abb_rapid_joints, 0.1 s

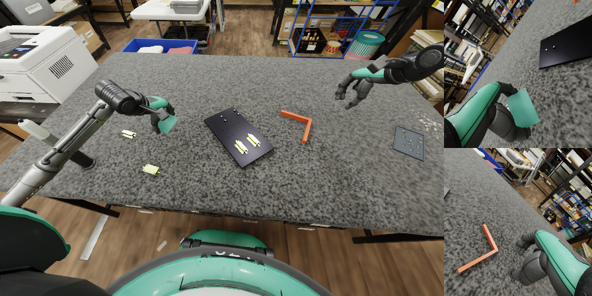R joints 69 67 -58 92 71 -59 14, 592 -351 164, 0 0 -100, 99 17 0, 33, tips 15 23 125, 24 71 125, 6 71 126, -10 40 66, -21 39 59. L joints 21 50 -17 119 36 -75 17, 503 270 90, 3 14 -99, -97 24 1, 66, tips 15 -7 124, 24 -91 125, 6 -85 125, -10 -43 56, -22 -41 51. Torso joints 231. Base. Camera 136 8 509, 55 7 -83, 10 -99 -1
T_ROB_R: MoveAbsJ [69.0,67.0,-58.3,92.5,70.9,-59.0,14.2], vmax, fine, tool0;
T_ROB_R: g_MoveTo 32.9;
T_ROB_R: Set_thumb [14.6,22.8,124.6];
T_ROB_R: Set_index [23.8,70.7,125.4];
T_ROB_R: Set_middle [6.2,70.7,125.7];
T_ROB_R: Set_ring [-9.7,40.1,66.1];
T_ROB_R: Set_little [-20.9,39.1,59.1];
T_ROB_L: MoveAbsJ [21.1,50.2,-17.1,118.7,35.8,-74.8,17.3], vmax, fine, tool0;
T_ROB_L: g_MoveTo 66.1;
T_ROB_L: Set_thumb [15.1,-6.9,124.4];
T_ROB_L: Set_index [23.6,-91.3,125.1];
T_ROB_L: Set_middle [5.9,-84.8,124.7];
T_ROB_L: Set_ring [-9.9,-43.0,55.8];
T_ROB_L: Set_little [-21.7,-41.4,51.2];
Set_torso [230.9];
Set_base [0.0,0.0,0.0];

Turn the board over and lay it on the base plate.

T_ROB_R: MoveAbsJ [69.0,67.0,-58.2,92.5,71.0,-58.9,14.3], vmax, fine, tool0;
T_ROB_R: g_MoveTo 33.1;
T_ROB_R: Set_thumb [14.8,22.7,124.6];
T_ROB_R: Set_index [23.8,70.8,125.3];
T_ROB_R: Set_ring [-9.6,40.8,65.4];
T_ROB_R: Set_little [-20.5,39.9,58.7];
T_ROB_L: MoveAbsJ [20.8,50.2,-16.9,118.8,36.0,-74.3,17.1], vmax, fine, tool0;
T_ROB_L: g_MoveTo 50.9;
T_ROB_L: Set_thumb [16.6,-20.2,124.3];
T_ROB_L: Set_index [22.8,-81.0,125.4];
T_ROB_L: Set_middle [5.9,-82.7,124.5];
T_ROB_L: Set_ring [-10.3,-42.6,55.8];
T_ROB_L: Set_little [-21.3,-41.4,51.2];
